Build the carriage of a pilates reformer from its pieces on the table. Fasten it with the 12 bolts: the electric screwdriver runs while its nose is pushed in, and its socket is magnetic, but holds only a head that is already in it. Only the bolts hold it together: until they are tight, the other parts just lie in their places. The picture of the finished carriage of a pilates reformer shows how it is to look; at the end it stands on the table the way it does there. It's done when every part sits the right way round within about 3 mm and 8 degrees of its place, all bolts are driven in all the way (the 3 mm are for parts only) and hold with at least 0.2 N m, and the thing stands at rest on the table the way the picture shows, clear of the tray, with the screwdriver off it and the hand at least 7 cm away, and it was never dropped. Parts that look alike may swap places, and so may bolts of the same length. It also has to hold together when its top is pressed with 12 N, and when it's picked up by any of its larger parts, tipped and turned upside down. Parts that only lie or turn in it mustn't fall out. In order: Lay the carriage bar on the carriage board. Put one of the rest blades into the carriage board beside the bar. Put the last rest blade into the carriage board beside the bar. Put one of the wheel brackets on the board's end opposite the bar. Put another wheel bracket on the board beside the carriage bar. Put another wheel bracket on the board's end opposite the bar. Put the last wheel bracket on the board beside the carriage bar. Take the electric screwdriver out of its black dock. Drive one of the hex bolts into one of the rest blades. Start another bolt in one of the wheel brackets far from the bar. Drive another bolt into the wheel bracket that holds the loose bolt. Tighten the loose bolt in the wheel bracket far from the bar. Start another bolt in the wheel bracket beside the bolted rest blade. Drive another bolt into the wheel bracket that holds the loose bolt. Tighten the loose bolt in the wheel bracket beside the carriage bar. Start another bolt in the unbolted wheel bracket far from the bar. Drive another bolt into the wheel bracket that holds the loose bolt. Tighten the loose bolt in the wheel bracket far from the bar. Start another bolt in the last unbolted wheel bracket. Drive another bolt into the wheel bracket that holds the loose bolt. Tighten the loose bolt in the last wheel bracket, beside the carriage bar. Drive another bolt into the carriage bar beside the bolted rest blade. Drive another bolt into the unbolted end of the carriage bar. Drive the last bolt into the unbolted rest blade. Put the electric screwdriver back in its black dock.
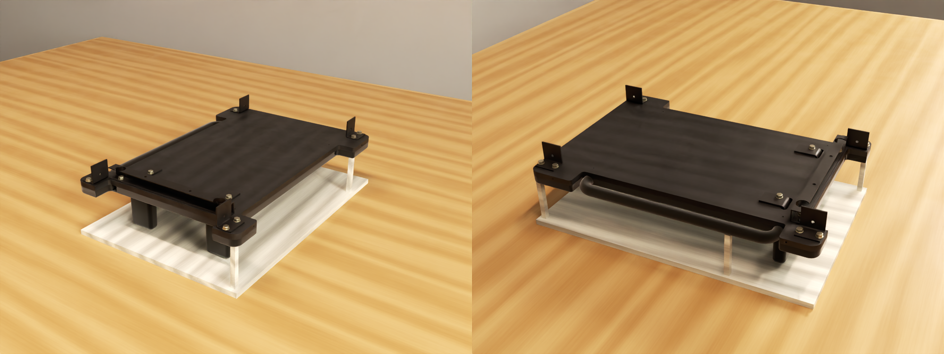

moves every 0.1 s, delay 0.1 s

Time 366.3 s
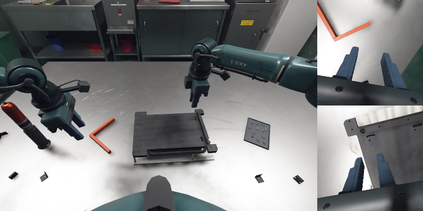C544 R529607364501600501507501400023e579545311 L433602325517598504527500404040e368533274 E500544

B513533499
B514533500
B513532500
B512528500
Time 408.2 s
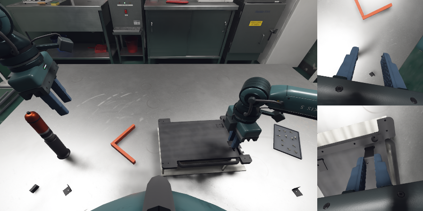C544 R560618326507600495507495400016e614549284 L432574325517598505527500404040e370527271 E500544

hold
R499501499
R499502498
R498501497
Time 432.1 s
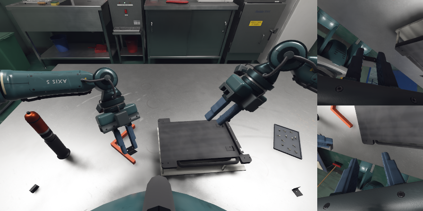C544 R531585325442580487576559526041e616555281 L479603313534576445572517567023e399544304 E500544

R483485500518476516505 L546478512475475505500
R482486499519477516500 L545478512475478504500
R480489499519479515500 L543480512475480504500
R478499498514486511500 L533484509480485503500
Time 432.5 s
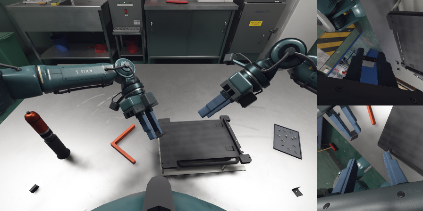C544 R523579325429569485546561565046e614559282 L499594319550555434545549575023e412548310 E500544

R477509497508492506500 L523488506486491502500
R480514496503497503500 L512494503493495500500
R485512496
R491507498500500500500
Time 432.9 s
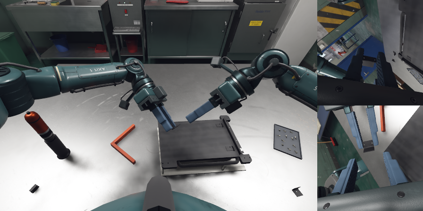C544 R515583323426565485537559572046e612563283 L505591321556547432537559571023e417549312 E500544

R497502499
hold
hold
hold
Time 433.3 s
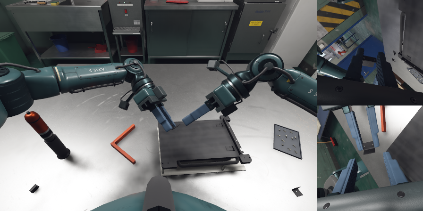C544 R514584323426566485537559572046e611564284 L505591321556547432538559572023e417549312 E500544

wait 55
R499500500500500500497
R495503500e499498503
R490506500501500500497
R489507500
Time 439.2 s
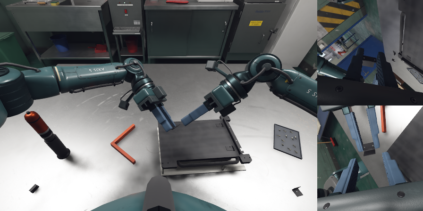C544 R511584323426566485537558572039e610563285 L505590321556547432538559572023e417549312 E500544

R490507499500500500497 L500499500
R492507499
R492507498500501499497
R495505499
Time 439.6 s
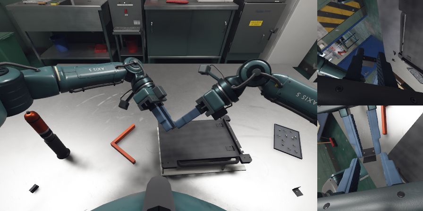C544 R507587322426566485538558572033e608565287 L505590321556547432538559572023e417549312 E500544

R498502500500500500500
R500500500
hold
R500499500500500500497
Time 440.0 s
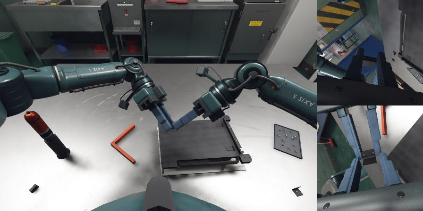C544 R507588322426566485538558572033e608565287 L505590321556547432538559572023e417549312 E500544

R500500500
R500500500500500500497
hold
R500500500500500500497
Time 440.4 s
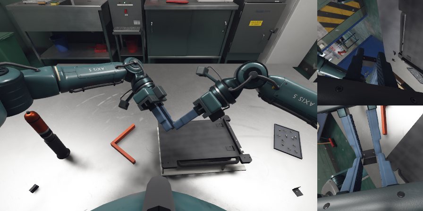C544 R507588322426566485538558572027e608565287 L505590321556547432538559572023e417549312 E500544

hold
R500500500500500500497
hold
R501500500500500500497
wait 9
L499500500500500500514
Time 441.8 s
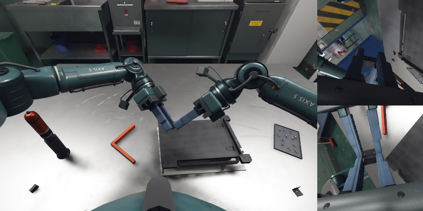C544 R507588322426566485538558572023e608565287 L505590321556547432537559572023e417549312 E500544

L499500500500500500509
R500500500
hold
hold
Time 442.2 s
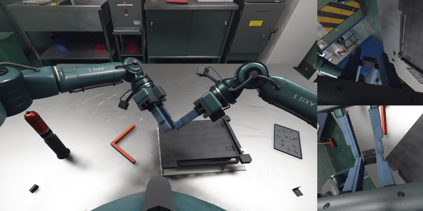C544 R507588322426566485538558572023e608565287 L505590321556547432537559572032e416549312 E500544

L496496506
L490492512
L488490515
L489491514
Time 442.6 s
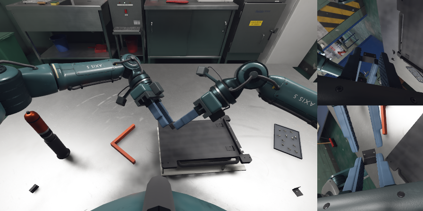C544 R507588322426566485538558572023e608565287 L502587325556547432537559572032e416548312 E500544

L494494508
hold
hold
L500500500
hold
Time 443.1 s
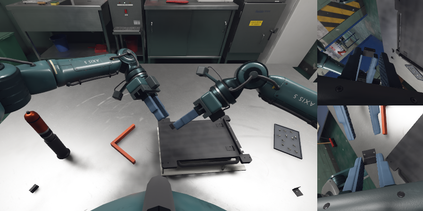C544 R507588322426566485538558572023e608565287 L500586327556547432537559572032e416547312 E500544

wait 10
R499501502500500499500 L499499501
R497504508498503495500 L495497505501501500500
R494508515496506490500 L490494508504503498504
R491513524494511484500 L483494505512508493500
R490517531493515478500 L478495500519513488500
